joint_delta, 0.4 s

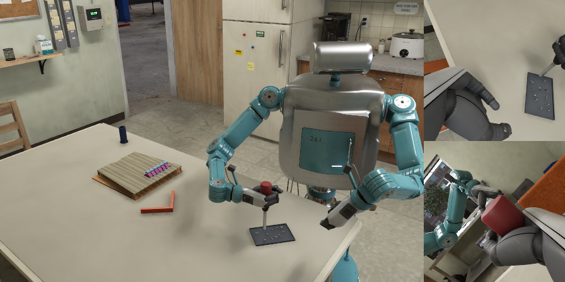R joints 38 40 -34 84 134 -73 4, 434 -126 193, -65 76 -1, 75 65 -8, 0, tips 35 65 103, 20 39 67, 5 38 66. L joints 65 13 -37 75 70 -99 34, 511 35 178, -66 -34 -68, -74 44 50, 14, tips 15 -26 124, 15 -68 125, 7 -44 74. Torso joints 267. Base. Camera 1509 24 899, -85 -32 -43, -34 94 -3

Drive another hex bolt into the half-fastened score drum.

R523459464395491430429500t499503497i502508490m500508492 L500500500500500500500499t500500500i500500500m500500500 B500500500
